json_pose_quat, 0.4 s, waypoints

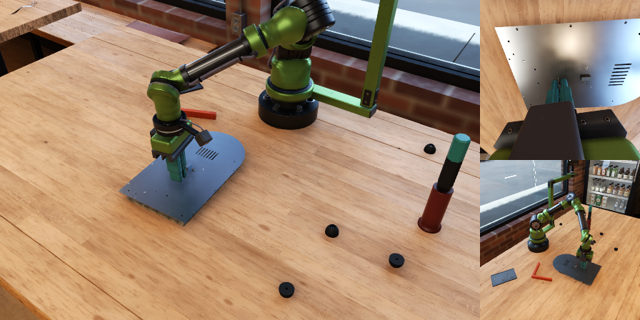R 427 -34 53, 0 3 -100, -98 -21 0, 6. Camera 968 527 720, -63 -45 -63, -58 81 0
{"arm": {"position": [0.427, -0.034, 0.053], "rotation": [0.012, -0.777, 0.630, 0.012], "gripper": 0.006}}

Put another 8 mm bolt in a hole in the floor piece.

{"arm": {"position": [0.441, -0.041, 0.073], "rotation": [0.121, -0.740, 0.647, 0.139], "gripper": 0.000}}
